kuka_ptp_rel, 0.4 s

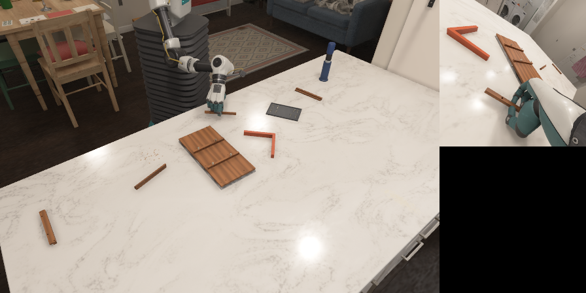R joints 29 22 75 -20 -83 71, 523 -513 13, 5 -11 -99, 22 -97 12, 0, tips 18 36 106, 19 55 108, 7 44 64, -10 43 57, -22 41 52. Torso joints 276. Base. Camera 998 -1533 832, -32 67 -67, 91 42 -1

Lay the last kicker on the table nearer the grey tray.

PTP_REL {A1 -0.66, A2 -0.56, A3 -1.18, A4 -0.54, A5 1.80, A6 1.24}
